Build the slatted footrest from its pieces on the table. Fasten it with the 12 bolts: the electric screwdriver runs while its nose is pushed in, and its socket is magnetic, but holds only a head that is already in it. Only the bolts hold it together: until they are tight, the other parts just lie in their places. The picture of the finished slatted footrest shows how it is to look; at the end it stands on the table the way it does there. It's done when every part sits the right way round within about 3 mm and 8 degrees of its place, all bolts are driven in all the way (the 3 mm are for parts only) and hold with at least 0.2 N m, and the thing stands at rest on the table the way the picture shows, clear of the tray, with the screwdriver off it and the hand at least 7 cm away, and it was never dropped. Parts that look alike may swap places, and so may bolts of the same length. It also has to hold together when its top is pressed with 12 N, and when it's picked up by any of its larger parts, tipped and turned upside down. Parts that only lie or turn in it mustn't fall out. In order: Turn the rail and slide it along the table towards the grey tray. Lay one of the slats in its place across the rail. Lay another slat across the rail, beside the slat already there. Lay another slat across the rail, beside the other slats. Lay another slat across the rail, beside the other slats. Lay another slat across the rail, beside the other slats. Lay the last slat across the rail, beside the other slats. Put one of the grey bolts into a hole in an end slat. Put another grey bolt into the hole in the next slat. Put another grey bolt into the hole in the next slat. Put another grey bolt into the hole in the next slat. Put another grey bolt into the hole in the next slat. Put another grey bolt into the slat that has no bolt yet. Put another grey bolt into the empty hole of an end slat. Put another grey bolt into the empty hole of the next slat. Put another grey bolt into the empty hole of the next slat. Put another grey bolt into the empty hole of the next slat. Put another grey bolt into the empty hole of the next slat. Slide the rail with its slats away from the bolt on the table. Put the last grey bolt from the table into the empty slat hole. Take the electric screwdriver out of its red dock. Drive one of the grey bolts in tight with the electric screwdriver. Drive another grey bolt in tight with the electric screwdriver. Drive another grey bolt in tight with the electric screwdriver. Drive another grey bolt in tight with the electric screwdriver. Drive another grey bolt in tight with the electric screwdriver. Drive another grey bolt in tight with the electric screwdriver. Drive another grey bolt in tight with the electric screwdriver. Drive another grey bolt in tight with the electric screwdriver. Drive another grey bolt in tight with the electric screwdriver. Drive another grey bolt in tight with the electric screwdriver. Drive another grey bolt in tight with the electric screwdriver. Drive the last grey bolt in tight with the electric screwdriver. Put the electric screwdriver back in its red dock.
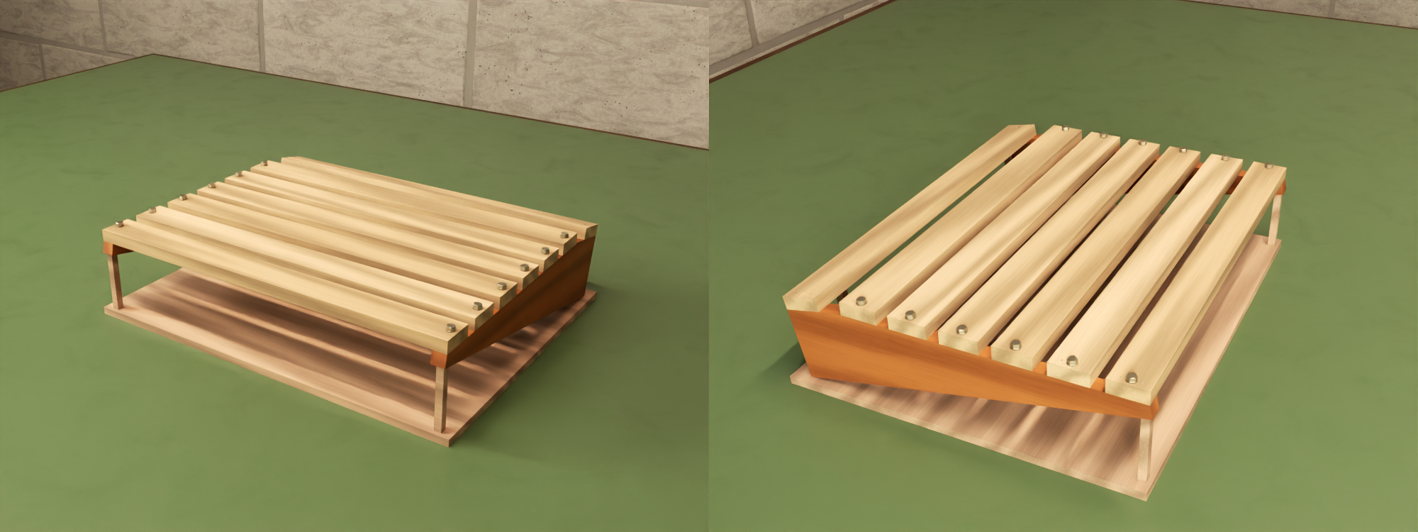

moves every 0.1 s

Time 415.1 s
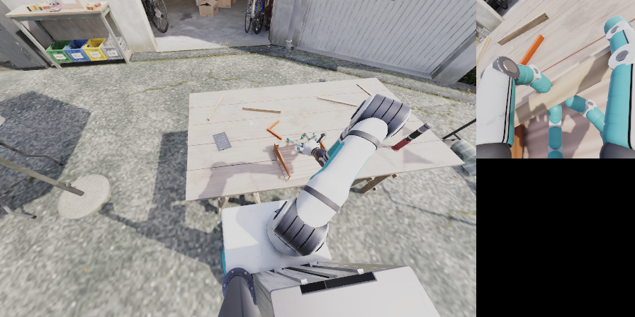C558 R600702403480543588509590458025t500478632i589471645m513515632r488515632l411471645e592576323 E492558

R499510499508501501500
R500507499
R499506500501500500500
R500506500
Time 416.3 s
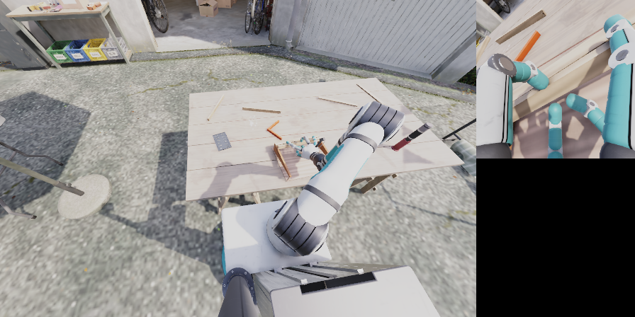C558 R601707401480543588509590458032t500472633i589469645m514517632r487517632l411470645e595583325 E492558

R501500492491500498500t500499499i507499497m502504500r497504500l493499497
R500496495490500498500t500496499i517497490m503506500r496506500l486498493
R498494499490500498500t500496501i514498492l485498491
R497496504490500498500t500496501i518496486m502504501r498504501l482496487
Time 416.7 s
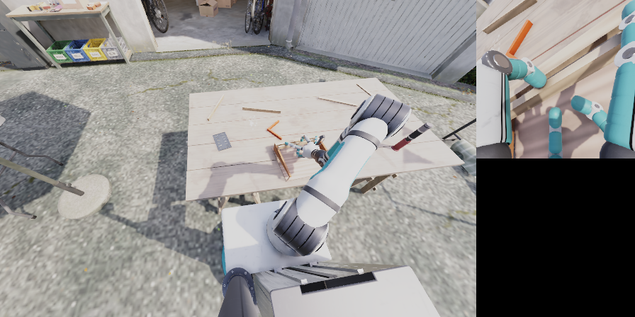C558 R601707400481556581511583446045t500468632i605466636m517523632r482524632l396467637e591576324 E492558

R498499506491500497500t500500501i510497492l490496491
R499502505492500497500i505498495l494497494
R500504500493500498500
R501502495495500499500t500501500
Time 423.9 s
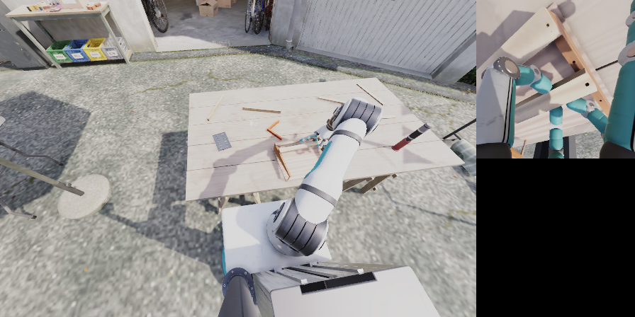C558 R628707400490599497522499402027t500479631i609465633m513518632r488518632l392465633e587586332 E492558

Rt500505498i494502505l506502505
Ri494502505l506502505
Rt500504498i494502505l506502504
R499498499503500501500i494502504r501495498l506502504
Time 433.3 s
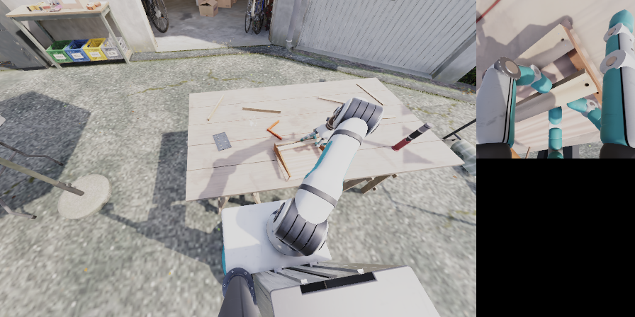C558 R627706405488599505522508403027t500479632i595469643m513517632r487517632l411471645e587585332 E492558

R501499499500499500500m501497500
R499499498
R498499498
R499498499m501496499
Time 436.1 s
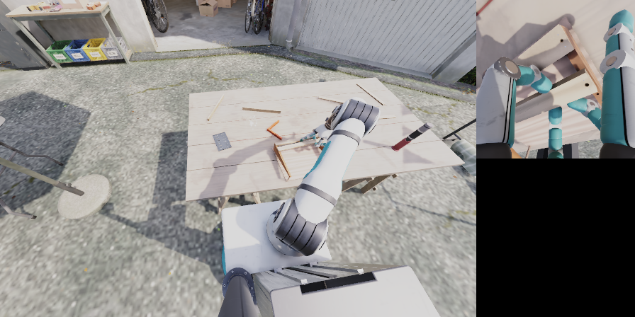C558 R626707405489599501521504402027t500479632i595469643m514517632r487517632l411471645e586588333 E492558

R499500499499500500500t500499500i501500500m499500500r499500500
Rm500501500
Rm501501500r499501500
Rt500499500r499501500
Rt500498500i503499498m502501500r498502500l497499498
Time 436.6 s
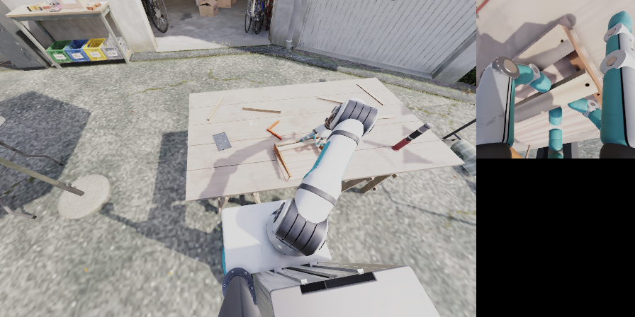C558 R626708405489599500522503402030t500477632i593470644m514518632r486518632l411471645e586588334 E492558

R499498499i505498497m501502500l495498497
R499496499m501501500r499501500l494498497
R499495501l496498498
R499497503i507498495l491497495
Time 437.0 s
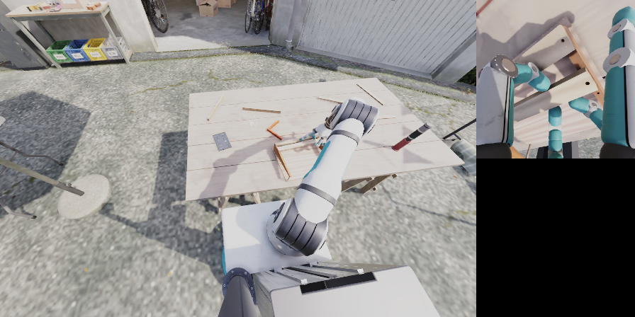C558 R626707405489599500521503402033t500475632i597468642m515519632r485519632l405469642e586588334 E492558

R499499503i509497493l489496493
Ri509497493m499500500l489496493
R500499497i508497494
R501499492i507498495
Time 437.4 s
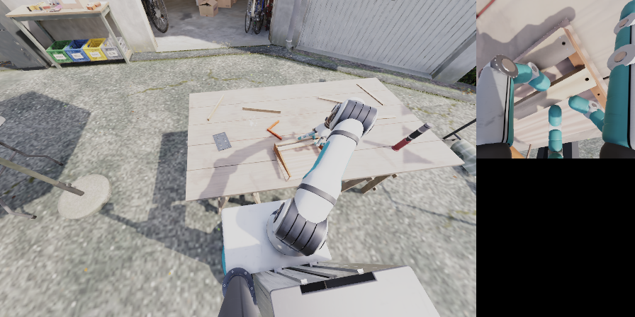C558 R626707405489599500521503402034t500475632i604466637m515520633r485519632l393465635e586588334 E492558

R502499492
R501498495t500499500i504499496m501500500r500501500l497499498
R499498499t500498500i504499497m501502500r499502500l496499497
R498497501t500499500i503499497m501501500r500501501
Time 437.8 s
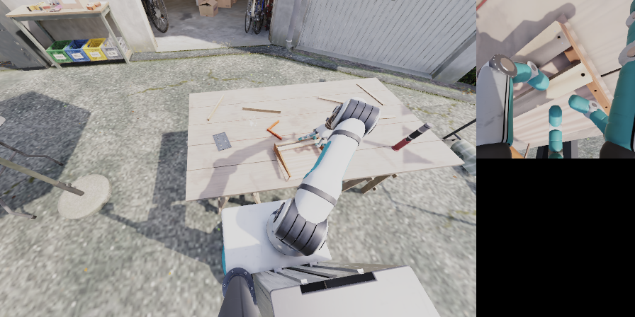C558 R627706404489599500521503402036t500474632i609465632m515521632r485520632l391464633e586587333 E492558

R498494502t500497500i503499498m502503500r498503501l497499497
R499491500t500496500i502499498m503504500r497504500
R497486498500498499500t500496500i502499498r497504500l498499498
R493481494500496499500
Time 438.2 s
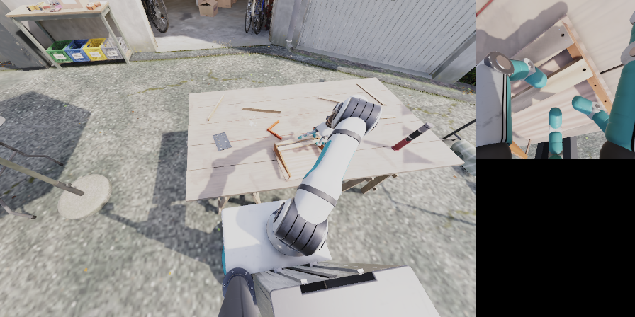C558 R626703404489599500522502403043t500470632i611464630m518524632r483524632l389464631e586585333 E492558

R485476489501492498500l498500498
R477474482501489497500i501500499l499500499
R471472477500486496500
R468471474500484496500
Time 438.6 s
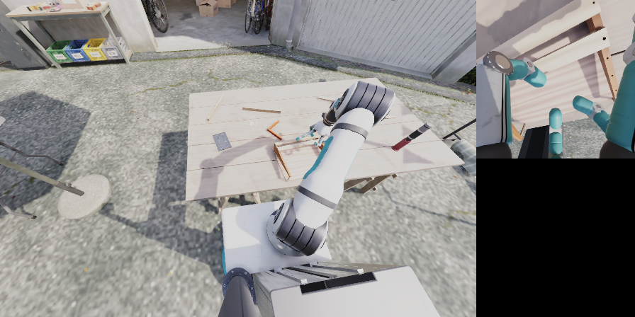C558 R616692397495600500540502408046t500469632i612464629m518525633r482525633l388464629e579570328 E492558

R469473475500484496500
R471475477500485497500
R477480482500488497500
R484485487500492498500
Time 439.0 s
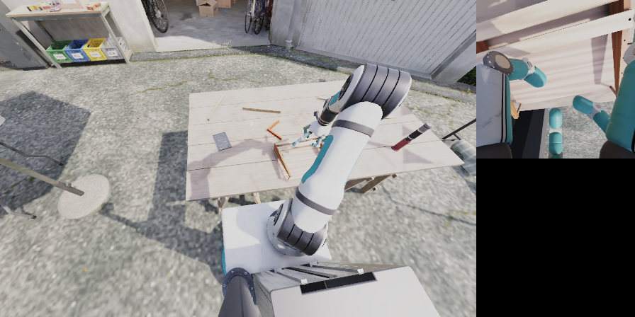C558 R606682388500600500558500418046t500469632i613464629m518525633r482525633l388464629e570555320 E492558

R490491492499495499500
hold
hold
hold
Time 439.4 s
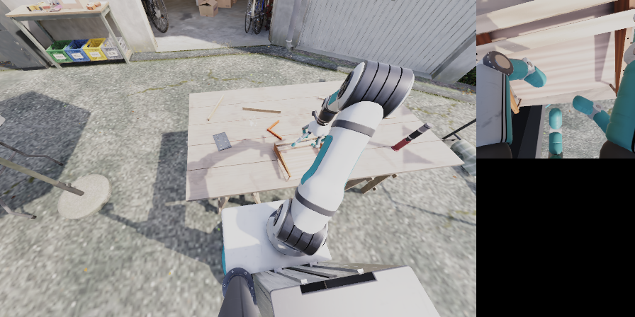C558 R604681387501600499560499420046t500469632i613464629m518525633r482525633l388463629e568552318 E492558

hold
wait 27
R501499499
R504499501500497500500
R509499504500493500500
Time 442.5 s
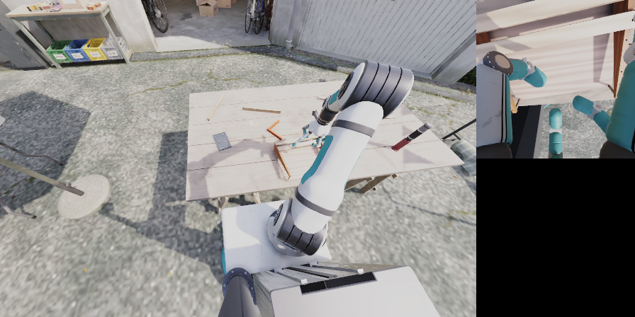C558 R605681388500600499562499422046t500469632i613464629m518525633r482525633l388464629e568553318 E492558

R514499508500490500500
R518500509501488500500
R516500508501489500500
R512499506500492500500
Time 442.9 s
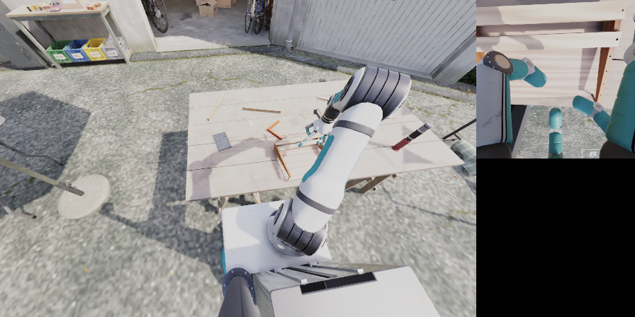C558 R612681392500600500574500432046t500469632i613464629m518525633r482525633l388464629e571556320 E492558

hold
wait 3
R500499499
hold
hold
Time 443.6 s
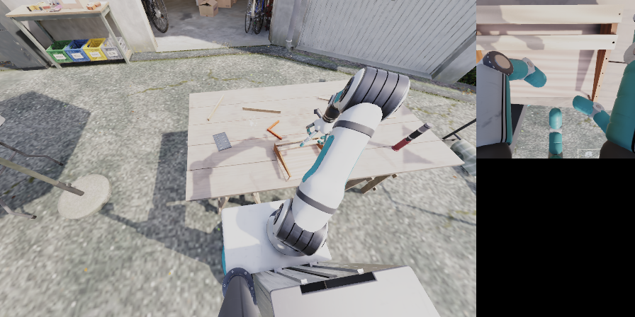C558 R613681392500600499575499434046t500469632i613464629m518525633r482525633l388464629e572557321 E492558

hold
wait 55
B500495500
B501487500
B503477500
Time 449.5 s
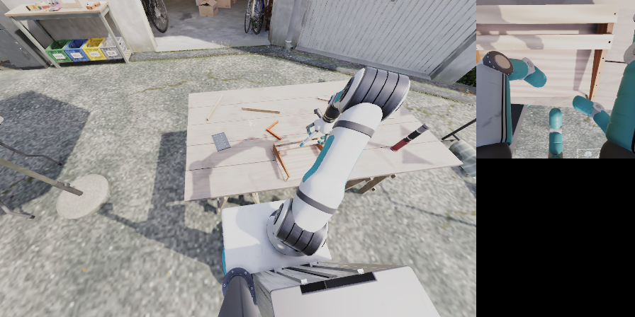C558 R613681392501600499575499434046t500469632i613464629m518525633r482525633l388463629e572557321 E492558

B504468500
B504460499
B504453499
B505447499
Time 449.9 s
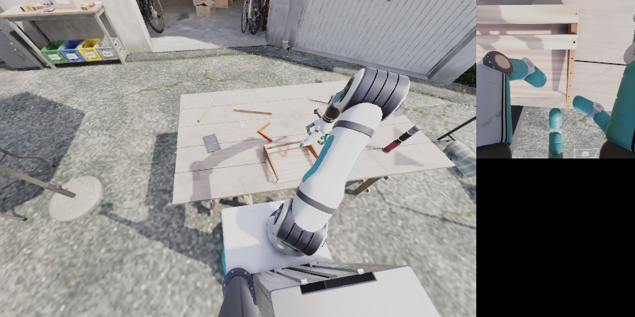C558 R613681392500600499575499434046t500469632i613464629m518525633r482525633l388464629e570557321 E492558

B506441500
B506436500
B507432499
B507430499
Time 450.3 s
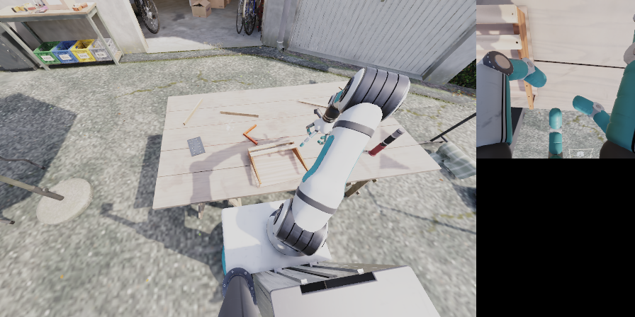C558 R613681392500600499575499434046t500469632i613464629m518525633r482525633l388464629e569557320 E492558

B507429499
B507429499
B507431499
B507433500
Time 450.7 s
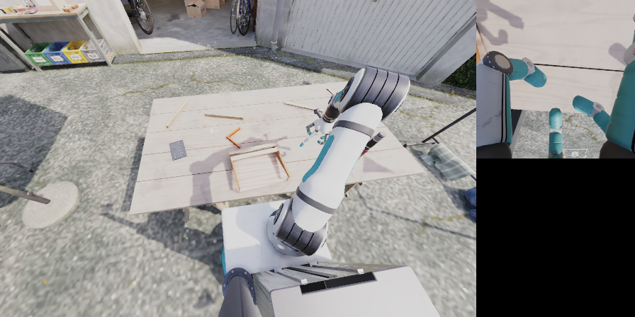C558 R613681392500600499575499434046t500469632i613464629m518525633r482525633l388464629e568557320 E492558

B507436500
B506441499
B505447499
B504453500
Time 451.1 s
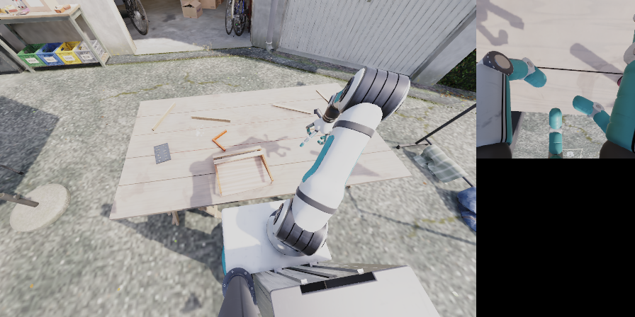C558 R612681392500600499575500434046t500469632i613464629m518525633r482525633l388464629e569557320 E492558

B504461500
B503469499
B502478499
B501487500
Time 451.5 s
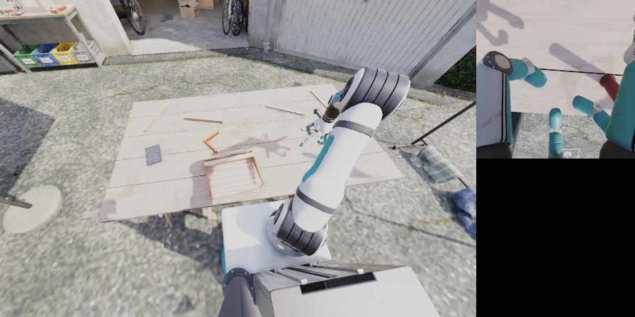C558 R612681392500600499575500434046t500469632i613464629m518525633r482525633l388464629e571557321 E492558

B502495500
B506499500
B513500500
B521500500
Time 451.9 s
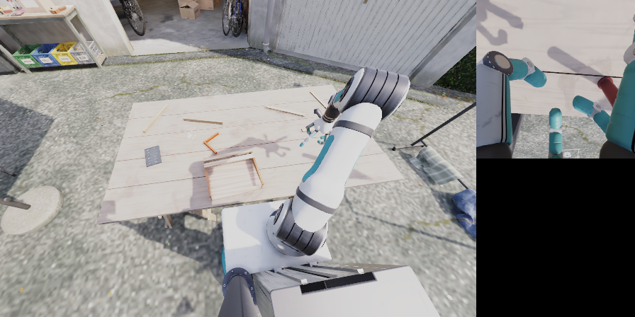C558 R613681393500600500575500434046t500469632i613464629m518525633r482525633l388464629e572557322 E492558

B529500500
B537500500
B543500501
B547499501
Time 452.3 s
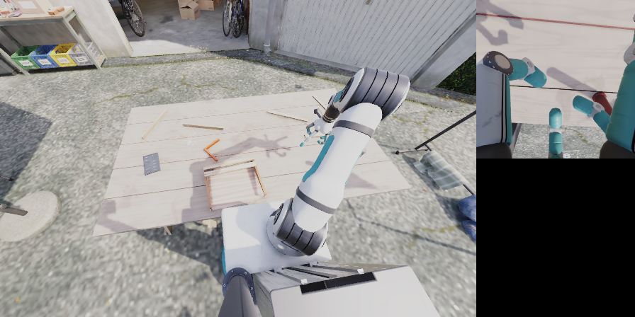C558 R613681392500600499575499434046t500469632i613464629m518525633r482525633l388464629e573558319 E492558

B549499500
B551499500
B551500500
B551500500
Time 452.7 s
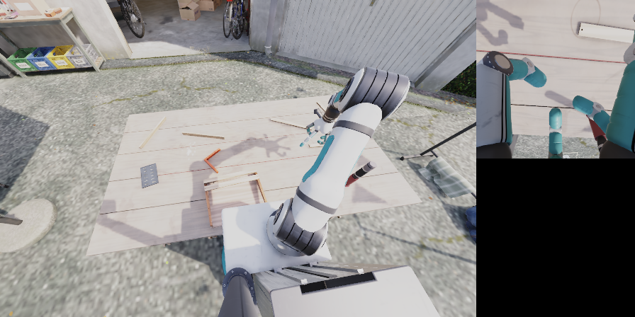C558 R613681392500600499575499434046t500469632i613464629m518525633r482525633l388463629e573558318 E492558

B548500500
B544499500
B539499500
B533500500
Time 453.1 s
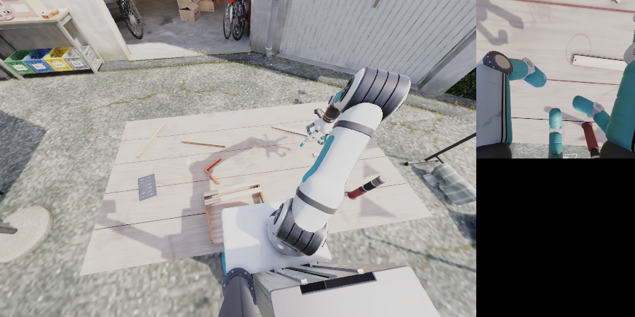C558 R613681392500600499575499434046t500469632i613464629m518525633r482525633l388464629e572557319 E492558

B525500500
B517500500
B509500500
hold
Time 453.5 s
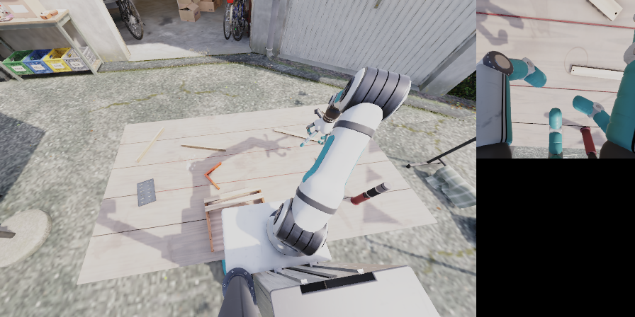C558 R613681391500600499575499434046t500469632i613464629m518525633r482525633l388463629e572557320 E492558

hold
hold
hold
hold
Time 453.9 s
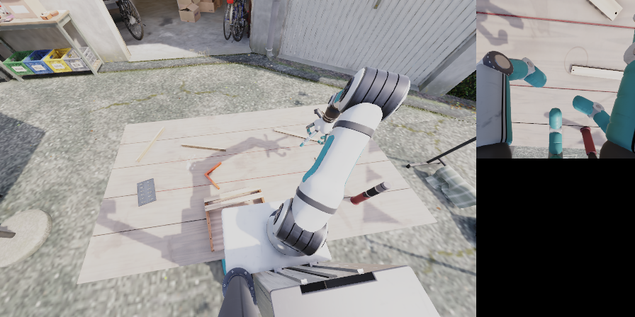C558 R613681392500600499575499434046t500469632i613464629m518525633r482525633l388464629e572557321 E492558

hold
hold
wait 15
R504501499500501499500
R510503499500503498500
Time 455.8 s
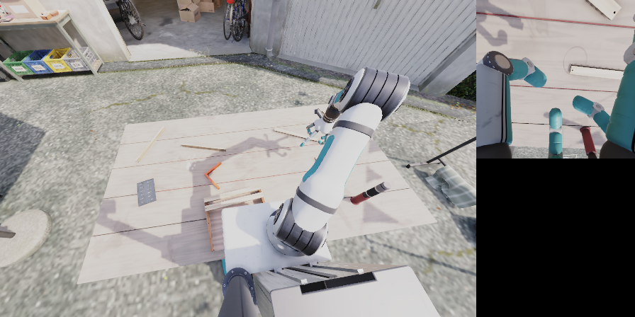C558 R613681392501600499575499433046t500469632i613464629m518525633r482525633l388464629e573558321 E492558

R521506499501507497500
R532508499501510496500
R542510499502513494500
R549512500502516493500
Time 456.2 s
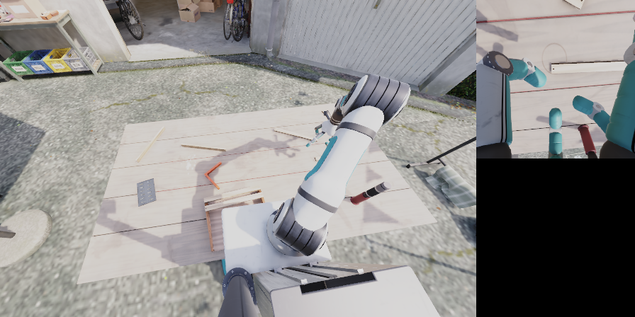C558 R626685392507600500564496424046t500469632i613464629m518525633r482525633l388463629e578562322 E492558

R551513499503517492500
R552514498503517492500
R552514498504516492500
R551514500505516492500
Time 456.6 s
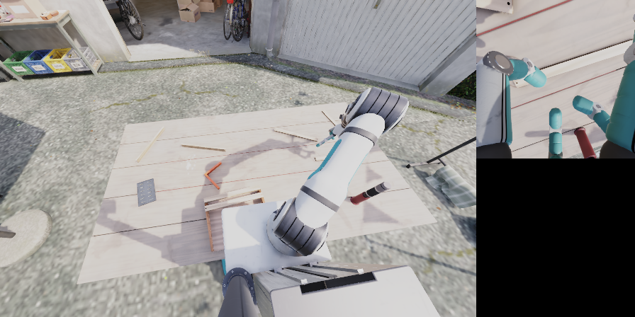C558 R649691392517599501543493410046t500469632i613464629m518525633r482525633l388463629e587572324 E492558

R550514501505516491500
R549513501505516491500
R545511501505515492500
R541509501505513493500
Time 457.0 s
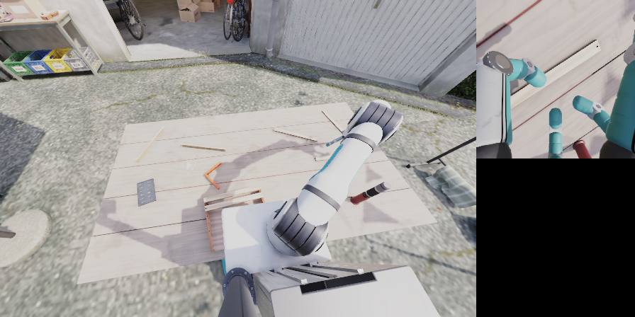C558 R672698392529596502518497402046t500469632i613464629m518525633r482525633l387463629e594584325 E492558

R531507501504510495500
R521504500503507496500
R511501499
R504499499501501499500
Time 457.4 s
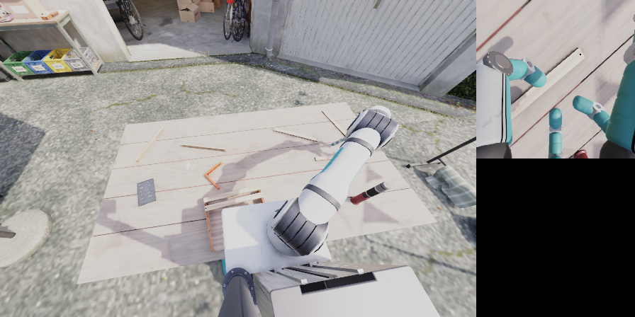C558 R680700392534594502509499400046t500469632i613464629m518525633r482525633l387463629e598591326 E492558

hold
hold
hold
hold
hold
R499499499
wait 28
R496502498500500501500
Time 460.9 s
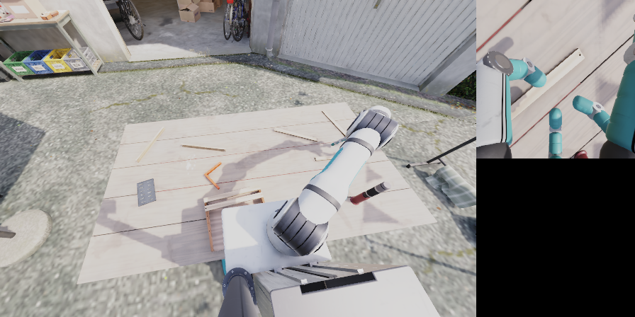C558 R680700392533594503509500400046t500469632i613464629m518525633r482525633l387463629e598591326 E492558

R492506496500500504500
R487514493499500509500
R482520490499500513500
R477525488499500515500
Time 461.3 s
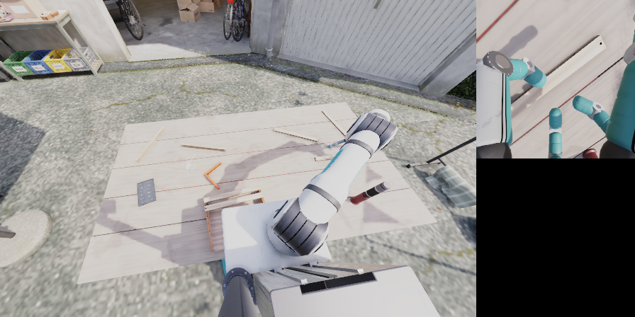C558 R674707390520598502509500400046t500469632i613464629m518525633r482525633l387463629e599594325 E492558

R476525487499500516500
R479524488498500514500
R484522491499500511500
R489517494500500507500
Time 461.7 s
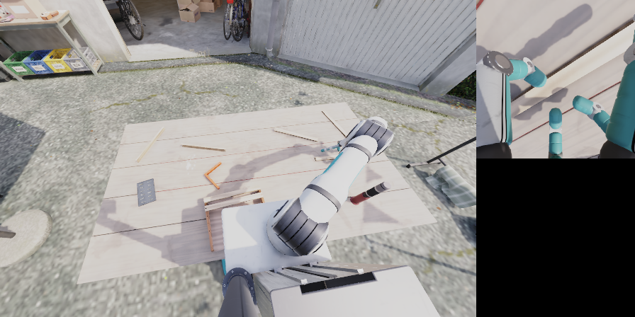C558 R665718386501600500509500400046t500469632i613464629m518525633r482525633l387463629e602601325 E492558

R495511496
R499504498
hold
R499499499
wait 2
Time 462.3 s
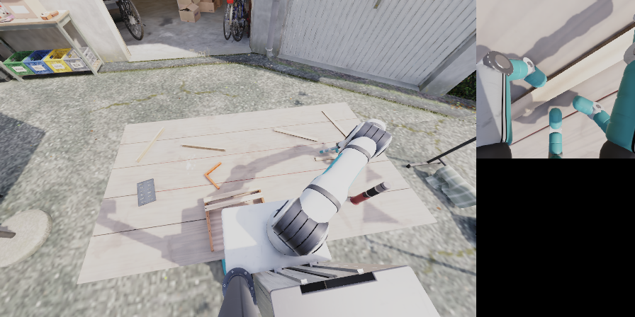C558 R665720385500600500509500400046t500469632i613464629m518525633r482525633l387463629e602603325 E492558

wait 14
R499501499
R499507499
R499511499499501500500
R499510500
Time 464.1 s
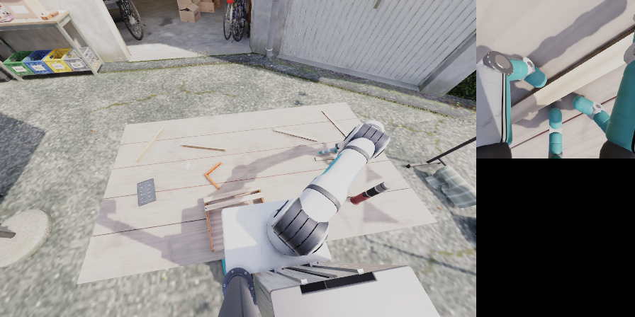C558 R665723385500600499509499400046t500469632i613464629m518525633r482525633l387463629e603606325 E492558

R500506500500500500500
R500504499
R500502499
hold
